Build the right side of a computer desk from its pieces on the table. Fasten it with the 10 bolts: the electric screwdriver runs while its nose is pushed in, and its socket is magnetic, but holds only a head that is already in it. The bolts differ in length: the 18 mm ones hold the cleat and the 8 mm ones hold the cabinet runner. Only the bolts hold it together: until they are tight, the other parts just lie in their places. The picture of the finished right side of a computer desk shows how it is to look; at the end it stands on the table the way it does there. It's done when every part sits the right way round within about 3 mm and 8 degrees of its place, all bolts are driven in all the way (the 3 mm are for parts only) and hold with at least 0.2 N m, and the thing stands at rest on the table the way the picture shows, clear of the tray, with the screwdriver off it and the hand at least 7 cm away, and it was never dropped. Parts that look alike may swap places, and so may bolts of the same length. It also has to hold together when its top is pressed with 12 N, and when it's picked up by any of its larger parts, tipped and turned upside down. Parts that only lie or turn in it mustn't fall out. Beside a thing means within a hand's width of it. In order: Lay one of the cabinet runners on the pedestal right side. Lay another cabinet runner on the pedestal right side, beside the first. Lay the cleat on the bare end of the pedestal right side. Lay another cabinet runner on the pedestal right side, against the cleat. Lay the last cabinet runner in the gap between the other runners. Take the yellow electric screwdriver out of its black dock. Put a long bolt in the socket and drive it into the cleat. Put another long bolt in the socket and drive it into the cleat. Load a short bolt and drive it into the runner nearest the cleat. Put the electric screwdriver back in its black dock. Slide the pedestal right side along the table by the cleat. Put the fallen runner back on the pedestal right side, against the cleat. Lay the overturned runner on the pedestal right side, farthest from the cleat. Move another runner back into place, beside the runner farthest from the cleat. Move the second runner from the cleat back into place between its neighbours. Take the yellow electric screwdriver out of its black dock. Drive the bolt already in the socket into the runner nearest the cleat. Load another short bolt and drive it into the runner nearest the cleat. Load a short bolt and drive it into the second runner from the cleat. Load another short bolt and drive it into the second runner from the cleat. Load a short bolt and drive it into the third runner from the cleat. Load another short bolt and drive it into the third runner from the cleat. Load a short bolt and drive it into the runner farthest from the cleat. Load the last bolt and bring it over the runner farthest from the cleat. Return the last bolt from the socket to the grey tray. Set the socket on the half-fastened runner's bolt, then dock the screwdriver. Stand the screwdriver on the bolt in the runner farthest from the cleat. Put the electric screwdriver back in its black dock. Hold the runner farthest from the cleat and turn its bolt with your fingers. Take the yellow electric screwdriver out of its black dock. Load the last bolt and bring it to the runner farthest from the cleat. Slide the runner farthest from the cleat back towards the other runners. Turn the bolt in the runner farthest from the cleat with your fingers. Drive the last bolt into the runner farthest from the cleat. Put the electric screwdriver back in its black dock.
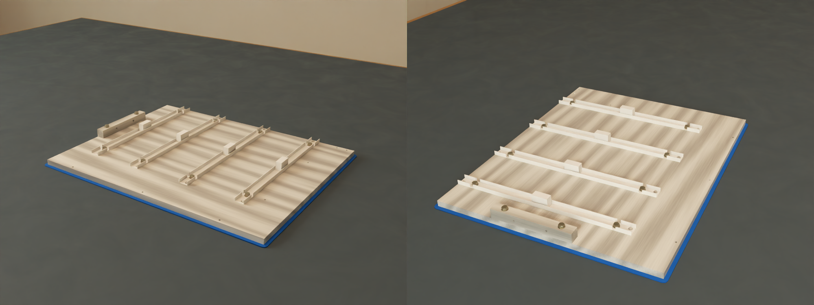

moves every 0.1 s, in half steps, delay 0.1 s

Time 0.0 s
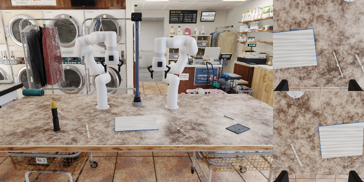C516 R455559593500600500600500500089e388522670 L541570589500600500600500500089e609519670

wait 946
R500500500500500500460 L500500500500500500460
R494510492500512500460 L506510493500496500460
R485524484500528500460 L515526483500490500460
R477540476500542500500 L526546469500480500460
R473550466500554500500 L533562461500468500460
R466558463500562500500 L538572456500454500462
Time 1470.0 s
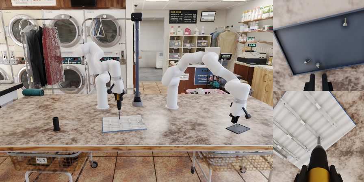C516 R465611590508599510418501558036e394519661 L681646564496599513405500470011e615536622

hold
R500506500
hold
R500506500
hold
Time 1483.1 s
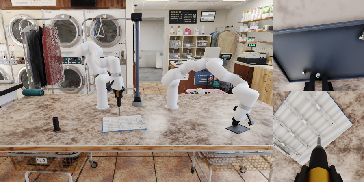C516 R465604590508599509418501558036e391520663 L682651563486594531408500461009e621550613

hold
hold
hold
L500506502
hold
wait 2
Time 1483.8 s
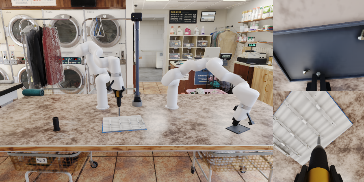C516 R465604590508599509418501558036e391520663 L682650562487594531408500461005e621550613

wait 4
L499504498
L498504493
L497504489
L494512490
L498506493
L500498500
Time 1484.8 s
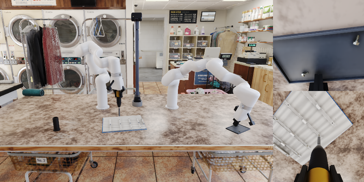C516 R465604590508599509418501558036e391520663 L682651560486594531408500461000e621551612

hold
L501498502
hold
hold
hold
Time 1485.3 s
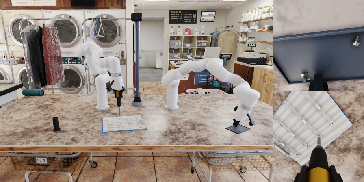C516 R465604590508599509418501558036e391520663 L682651560486594531408500461000e621551612

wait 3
L500498500500500500514
L500492502498500500511
L500484502496500499500
L499482506493500496500
L496486509489500493500
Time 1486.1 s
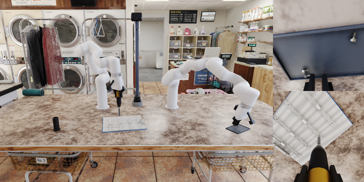C516 R465604590508599509418501558036e391520663 L682648561488595528408500461011e620547614

hold
L498498501
hold
hold
hold
hold
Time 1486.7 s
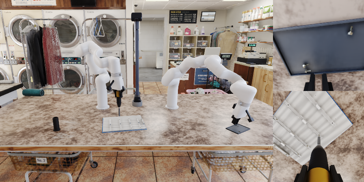C516 R465604590508599509418501558036e391520663 L681647562490596526408500461011e618544615

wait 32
L500500498498492500503
L502498499497474495500
L504498499496456491500
L505498495494444490500
L503500495494438490494
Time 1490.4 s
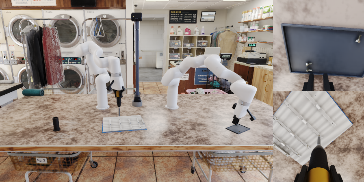C516 R465604590508599509418501558036e391520663 L682647561488597521420503440014e618543616

L505498497494436490500
L503498495494436492500
L505500497495436495504
L505500497495438497500
L505498495495442497500
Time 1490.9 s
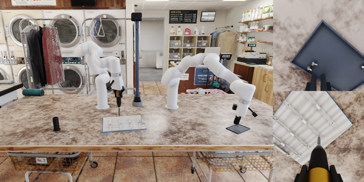C516 R465604590508599509418501558036e391520663 L683647560486599508468503405007e616541617

L505498495497446497500
L505498497496448499500
L502500499496446501500
L504500499495442503500
L503500495497438505500
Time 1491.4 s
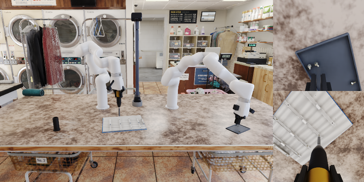C516 R465604590508599509418501558036e391520663 L684646559486599497521500402007e615539618

L505500495496440507500
L505498497497446505500
L504500499497460505500
L501498496497474503500
hold
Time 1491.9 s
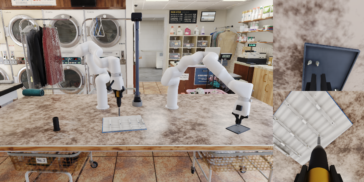C516 R465604590508599509418501558036e391520663 L685646558485598486564499423007e614539618

L500500500500498500500
hold
hold
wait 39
L500504500
L500512502
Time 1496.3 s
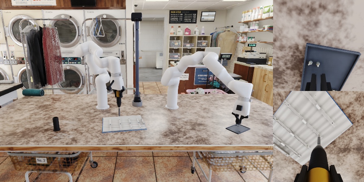C516 R465604590508599509418501558036e391520663 L685646558485598486566499425007e614539618

L500518502500502500500
L500518502
L500514502
L500512502
L500508500
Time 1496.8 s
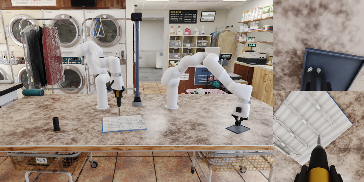C516 R465604590508599509418501558036e391520663 L685650559485598486565499424007e615540617

L500506498
hold
L500504500
hold
hold
L498500500500500500493
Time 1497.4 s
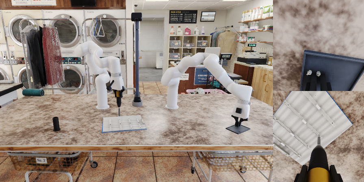C516 R465604590508599509418501558036e391520663 L685651559485598486565499424007e615541617

hold
hold
hold
hold
hold
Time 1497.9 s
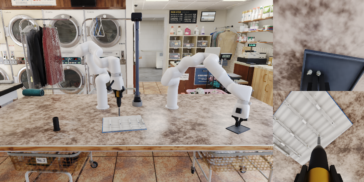C516 R465604590508599509418501558036e391520663 L685652559485598486565499424002e615541617

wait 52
R505496495500498500500 L500492500
R517488484500492498500 L498474501500502502500
R532480471501484494500 L485460500498510501500
R548476456501478490500 L464466503496524499500
R556474450501474486500 L437478503492540498500
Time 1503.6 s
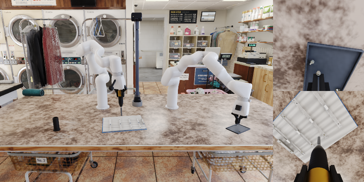C516 R470602585510599511414503551036e396519660 L683646559484598486561498421002e614538619

R559474447505472481500 L417480504488554499500
R554478448505474479500 L407478508486562499500
R554480450506474477500 L401482510484566498500
R549482453506478475500 L403482507484564498500
R547484454505480472500 L401484508482564498500
